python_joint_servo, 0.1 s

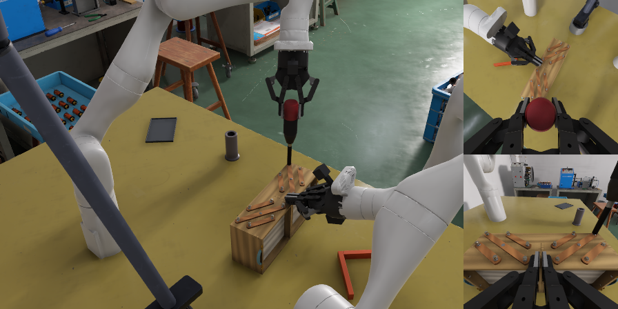R joints -10 50 -16 121 -76 58 -13, 389 -31 144, -13 92 -36, 99 14 0, 4. L joints 16 41 -1 54 -23 103 -54, 502 74 306, -40 -29 -87, -59 81 0, 35. Camera -348 -544 945, 57 56 -60, 68 -73 -4
right.servo_j([-0.172, 0.875, -0.286, 2.118, -1.326, 1.013, -0.227])
right.gripper.move(0.004)
left.servo_j([0.274, 0.719, -0.025, 0.945, -0.398, 1.794, -0.951])
left.gripper.move(0.035)

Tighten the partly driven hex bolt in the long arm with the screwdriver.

right.servo_j([-0.167, 0.878, -0.283, 2.120, -1.326, 1.002, -0.224])
right.gripper.move(0.007)
left.servo_j([0.272, 0.720, -0.025, 0.962, -0.396, 1.778, -0.943])
left.gripper.move(0.021)
